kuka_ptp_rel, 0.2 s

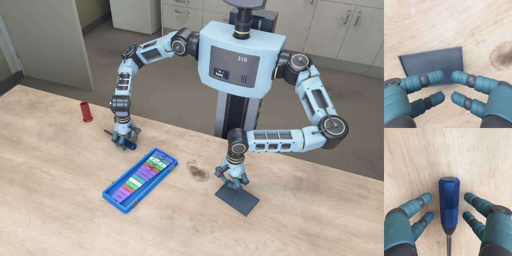R joints -2 65 -14 114 59 -87 37, 372 -373 20, -1 -3 -100, 99 -17 -1, 51, tips 19 -34 131, 19 34 131, -19 34 131, -19 -34 131. L joints 67 43 -85 110 -109 86 -48, 420 133 66, 0 0 -100, -42 -91 0, 8, tips 19 12 109, 19 -12 109, -19 -12 109, -19 12 109. Torso joints 674. Base. Camera 1144 276 987, -68 -29 -67, -42 91 3

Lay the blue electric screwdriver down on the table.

R: PTP_REL {A1 -0.06, A2 1.71, A3 2.09, A4 1.89, A5 2.34, A6 -1.73, A7 0.73}
R: GRIP(51.6)
